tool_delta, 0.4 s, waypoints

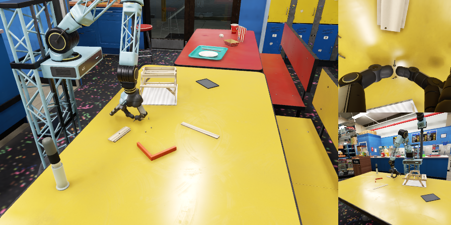R -192 712 1200, 2 99 17, -90 -6 44, 4, tips 0 -15 158, 30 125 157, 0 12 160, -30 124 157. Base. Camera 729, 0 49 87, 100 1 0

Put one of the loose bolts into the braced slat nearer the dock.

R502500512500500501499t500500500i500500500m500500500r500500500 B500500500
